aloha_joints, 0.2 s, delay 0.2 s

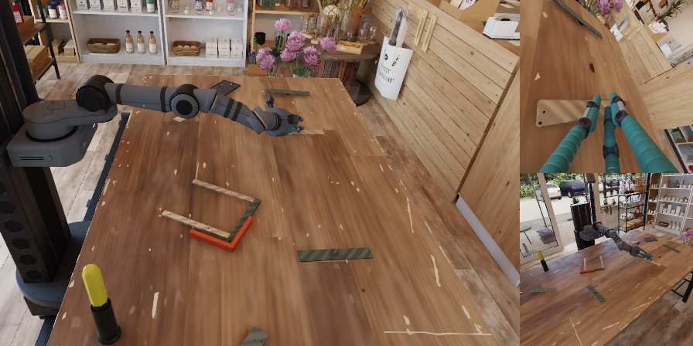R joints -16 24 82 29 58 59 -23, 910 163 41, 62 66 -42, 29 31 91, 21. Torso joints 591. Base. Camera 593 -1160 802, 11 79 -60, 99 -9 6
[-0.271, 0.414, 1.431, 0.497, 1.017, 1.030, -0.396, 0.17, 0.591, 0.000, 0.000, 0.000]

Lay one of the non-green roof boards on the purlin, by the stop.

[-0.258, 0.393, 1.447, 0.483, 1.021, 1.021, -0.392, 0.17, 0.591, 0.000, 0.000, 0.000]
